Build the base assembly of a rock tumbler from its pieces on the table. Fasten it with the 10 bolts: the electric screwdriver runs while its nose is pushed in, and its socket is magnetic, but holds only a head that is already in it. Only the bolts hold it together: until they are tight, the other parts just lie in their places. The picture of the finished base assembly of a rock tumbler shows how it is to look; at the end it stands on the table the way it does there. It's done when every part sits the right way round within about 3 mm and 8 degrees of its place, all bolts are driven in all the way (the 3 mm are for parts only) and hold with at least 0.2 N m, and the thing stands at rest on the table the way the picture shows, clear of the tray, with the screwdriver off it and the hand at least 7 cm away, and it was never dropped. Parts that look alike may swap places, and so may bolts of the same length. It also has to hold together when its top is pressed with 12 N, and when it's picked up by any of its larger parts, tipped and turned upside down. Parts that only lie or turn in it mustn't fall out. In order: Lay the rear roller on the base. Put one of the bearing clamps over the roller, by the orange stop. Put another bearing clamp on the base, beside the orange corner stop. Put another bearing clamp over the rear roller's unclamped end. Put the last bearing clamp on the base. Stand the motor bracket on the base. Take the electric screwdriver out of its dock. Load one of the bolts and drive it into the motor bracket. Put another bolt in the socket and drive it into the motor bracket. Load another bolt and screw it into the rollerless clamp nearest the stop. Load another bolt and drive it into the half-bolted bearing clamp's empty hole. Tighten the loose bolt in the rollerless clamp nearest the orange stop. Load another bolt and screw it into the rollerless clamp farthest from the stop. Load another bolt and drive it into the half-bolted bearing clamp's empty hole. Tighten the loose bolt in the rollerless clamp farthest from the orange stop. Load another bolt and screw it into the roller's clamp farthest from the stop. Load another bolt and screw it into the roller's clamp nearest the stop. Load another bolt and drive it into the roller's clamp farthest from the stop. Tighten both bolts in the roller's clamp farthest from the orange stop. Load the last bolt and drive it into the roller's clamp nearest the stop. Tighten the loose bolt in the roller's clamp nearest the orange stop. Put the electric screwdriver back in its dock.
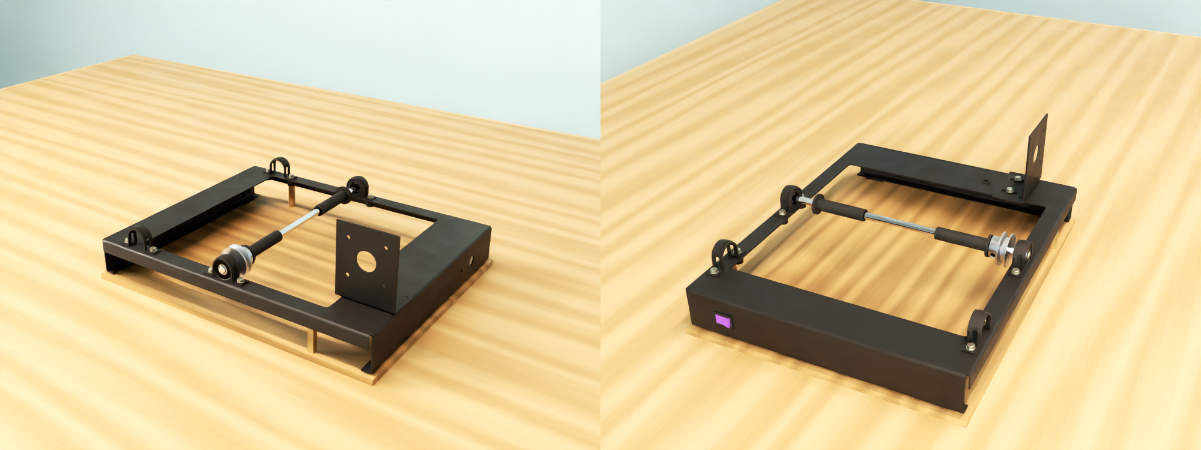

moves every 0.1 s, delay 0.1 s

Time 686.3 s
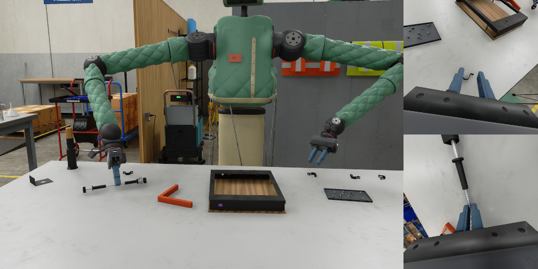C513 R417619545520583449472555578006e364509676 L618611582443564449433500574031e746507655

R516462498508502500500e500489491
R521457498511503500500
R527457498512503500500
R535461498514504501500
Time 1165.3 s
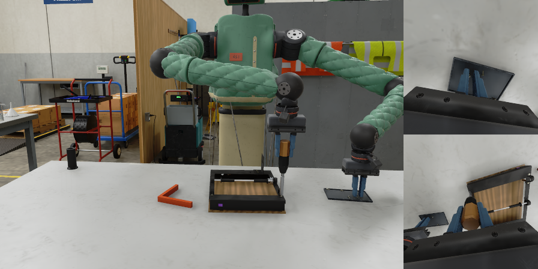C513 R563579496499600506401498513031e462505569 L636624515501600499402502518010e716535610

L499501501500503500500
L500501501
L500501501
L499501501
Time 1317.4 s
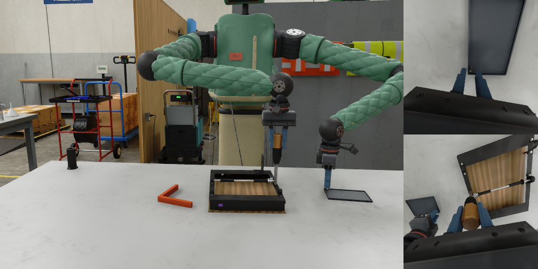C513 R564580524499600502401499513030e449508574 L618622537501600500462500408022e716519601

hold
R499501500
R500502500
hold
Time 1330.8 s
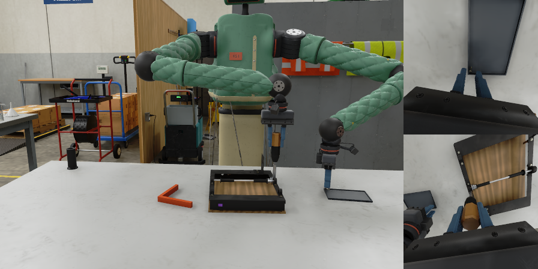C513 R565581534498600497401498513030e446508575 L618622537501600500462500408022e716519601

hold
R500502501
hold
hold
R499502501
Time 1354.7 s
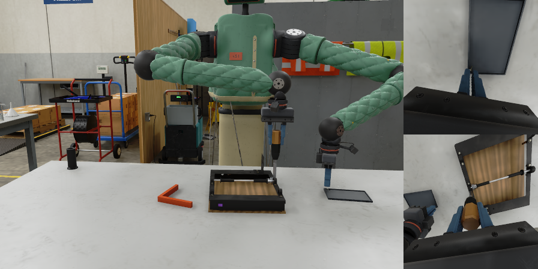C513 R565579534498600497401499513030e446507575 L617622537501600500456500410000e716520601

L494501507500523500500e494499493
L496502505500515500500
L498502503500507500500
hold
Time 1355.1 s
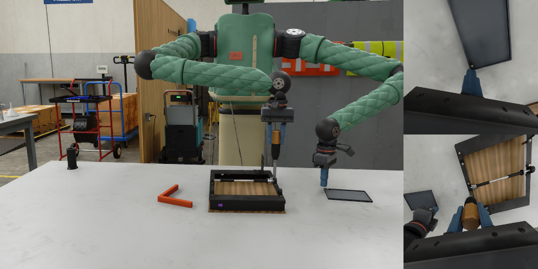C513 R565579534498600497401499513030e446507575 L615623539501600500433500426000e715519600

hold
hold
L499499501
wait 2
L500499501
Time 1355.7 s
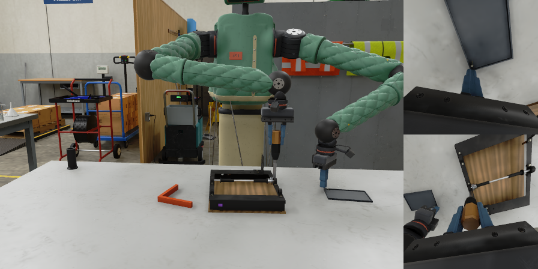C513 R565579534498600497401499513030e446507575 L615623539501600500432501426000e715519600

L500500501
hold
L499500501
hold
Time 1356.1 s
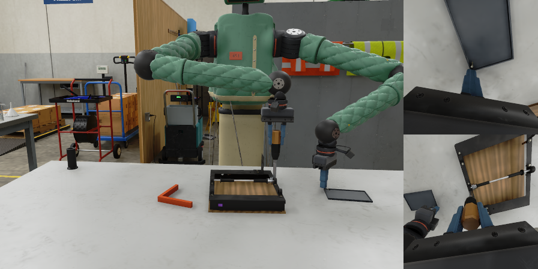C513 R565579534498600497401499513030e446507575 L615624539501600500433501426000e715520600

hold
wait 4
L501498501
L502499500
L502499499
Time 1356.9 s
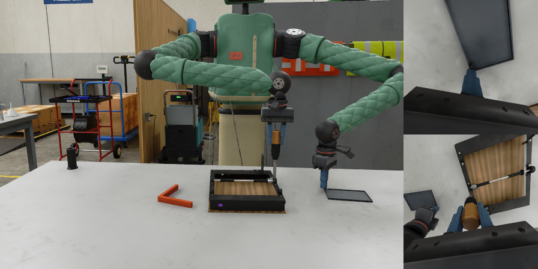C513 R565579534498600497401499513030e446507575 L616624539501600500433501426000e715520600

L501498498
L502498497
L502498498
L503498498
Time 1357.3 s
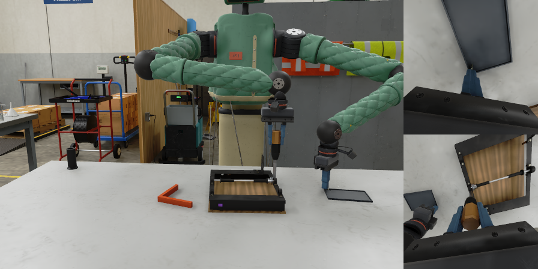C513 R565579534498600497401499513030e446507575 L617624537501600500432501426000e715519600

L504498498
L504499498
L503499497
L503498497
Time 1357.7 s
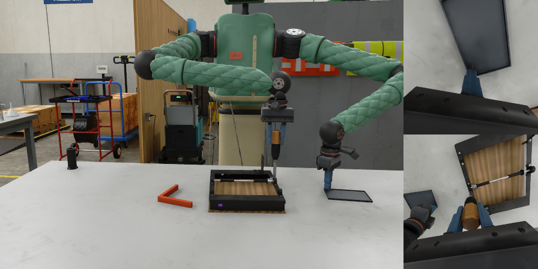C513 R565579534498600497401499513030e446507575 L619624536501600500433501426000e716519600

L504499496
L504499497
L504498496
L503498496
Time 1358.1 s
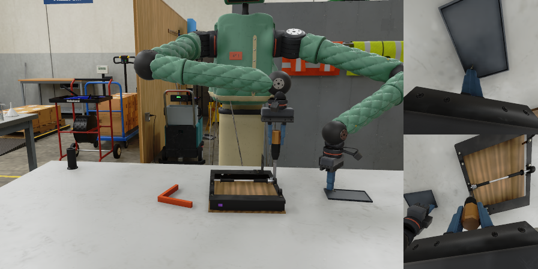C513 R565579534498600497401499513030e446507575 L621624534501600500433501426000e716519601

L503498497
L502498499
L501498500
hold
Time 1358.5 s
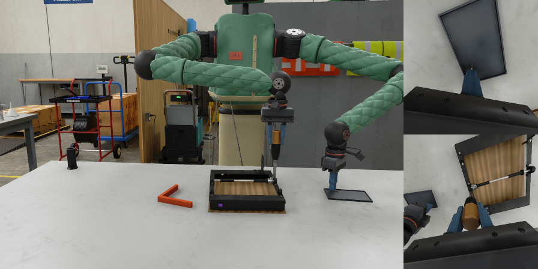C513 R565579534498600497401499513030e446507575 L622624533501600500432501426000e716518601

hold
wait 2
L500496500
L501492499500501500514
L505492496500501500508
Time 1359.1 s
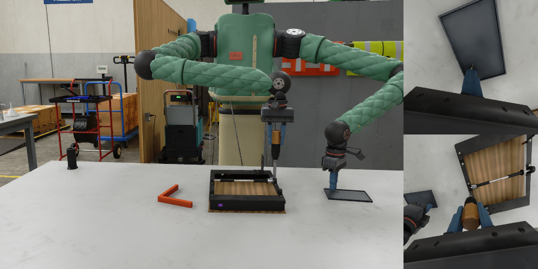C513 R565579534498600497401499513030e446507575 L622623532501600500432501427002e717518601

L509495493500500500508
L510497492
L508497493e497498495
L505498496
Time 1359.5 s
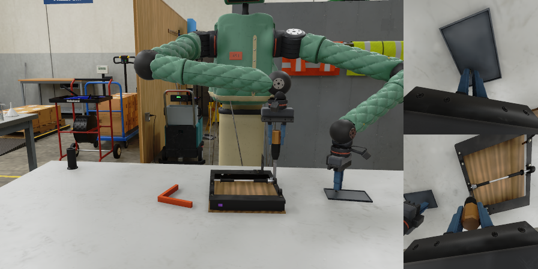C513 R565579534498600497401498513030e446507575 L626622529501600500432501427009e717516601

hold
hold
hold
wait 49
L499500501
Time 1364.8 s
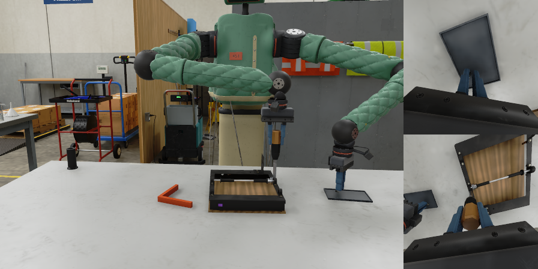C513 R565579534498600497401499513030e446507575 L627622528501600500432501427009e718516601

L500502501500499500500
L500504501
L499503501
L499502502
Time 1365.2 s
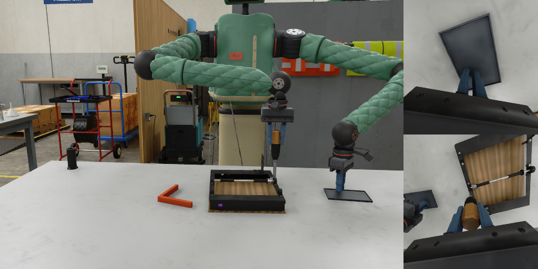C513 R565579534498600497401499513030e446507575 L627624528501600500433501426009e717517601

L499502502
L499502501
L499502501
hold
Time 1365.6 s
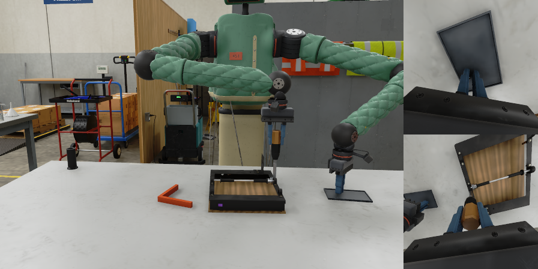C513 R565579534498600497401499513030e446507575 L627625528501600500433501426009e717518601

hold
L499498501
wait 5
L500498501500500500491
hold
hold
hold
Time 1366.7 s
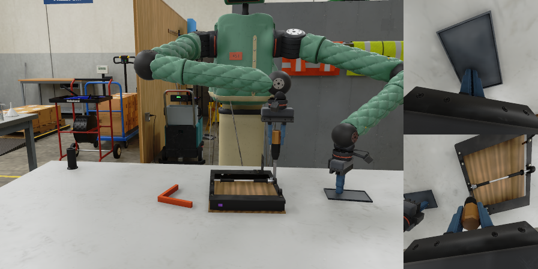C513 R565579534498600497401499513030e446507575 L627625528501600500433501426002e717518601

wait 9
R499495501 L499495501
R499487501 L499486502500499500500
R501478501500503500500 L496477502501498504500
R506471500500510500500 L489471502505496513500
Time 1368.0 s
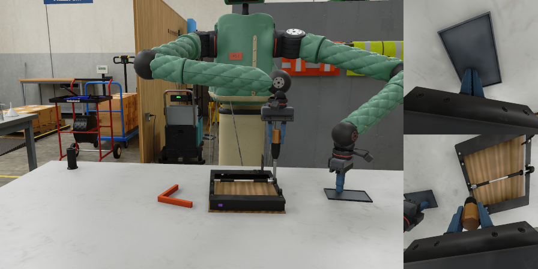C513 R565576533498600497401499514030e446505574 L626622529500600500433500425002e718516602

R512467499500518500500 L482467501509494522500
R518462497500526499500 L477466499513492528500
R524461495501532499500 L473466498516491532500
R527472492501532499500 L469472498517491533500e495515500
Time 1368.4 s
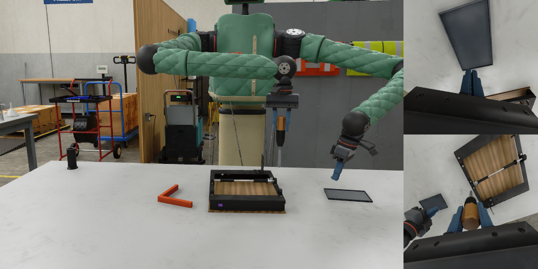C513 R572562532498600498410499543030e452500571 L619609529468594514442492419002e722516607

R530484491501529499500 L464476498518492533500
R527495493500524500500 L460482496518493532500
R523500495500519500500 L458488496519493532500
R517502497500514500500 L460493496520494530500
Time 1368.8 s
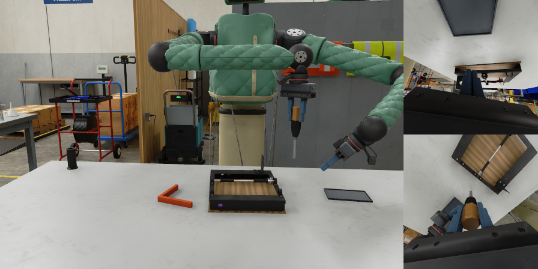C513 R584557528498600500434498575030e464500568 L603601528428563530456493411002e717527606

R511501499500509499500 L467495497517496526500
R504500500499505499500 L475498498513497520500
L482500499509498513500e478525492
L491500500504499506500
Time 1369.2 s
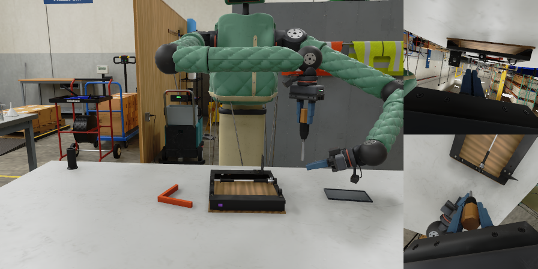C513 R588559526498600500444499583030e467501567 L591601527411528537462501408002e709540605

R500497502
R500498502
L499499501500500500500
hold
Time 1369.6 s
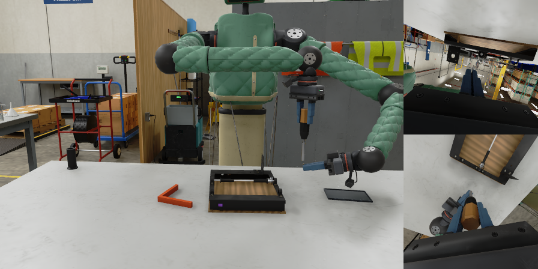C513 R589559526498600500443499582030e467501567 L589601527410524537462501407002e708541604

hold
hold
hold
L500498501
hold
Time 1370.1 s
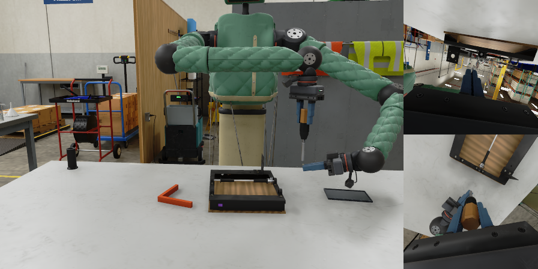C513 R589559526498600500443499582030e467501567 L589601527410524537462501407002e708541604

hold
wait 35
R500499502
R502502503
R503504504
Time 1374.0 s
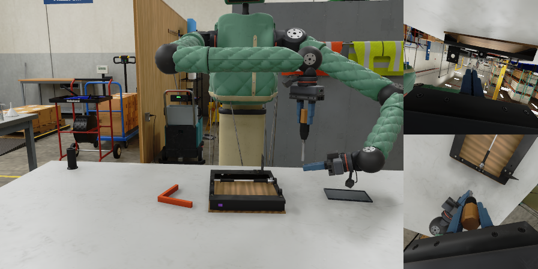C513 R589559527498600500443499582030e468501567 L589601527410524537462501407002e708541604

R502505504
R500503502 L499498501
hold
hold
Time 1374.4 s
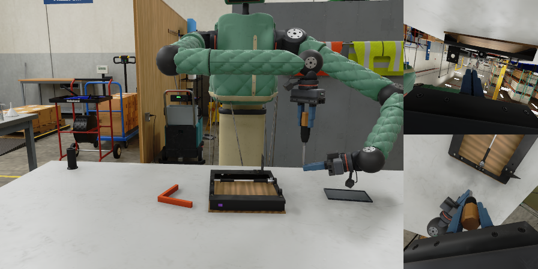C513 R590562527498600500443499582030e468502567 L589601527410524537462501407002e708541604

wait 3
R500498502
R500499502
R500500502
R500500501
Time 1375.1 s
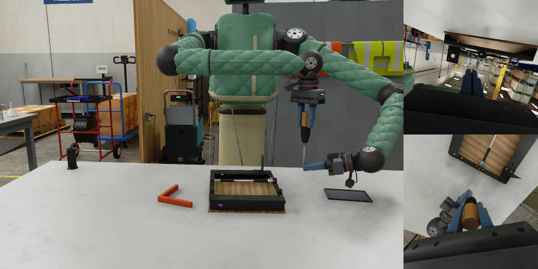C513 R590562527498600500443499582030e469503567 L589601527410524537462501407002e708541604

hold
R500499503
R499499504
R497499503
